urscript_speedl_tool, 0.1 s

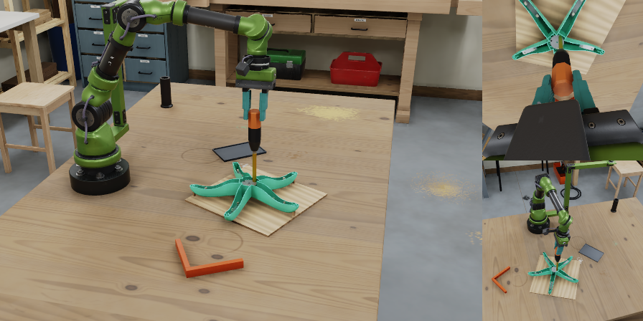R 31 565 1435, -3 99 -14, 97 0 -24, 31. Camera 809, 0 44 90, 100 1 0

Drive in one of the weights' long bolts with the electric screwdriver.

speedl(in_tool([0.000, 0.000, 0.000, 0.00, 0.00, 0.00]), a=5)
rq_move(197)
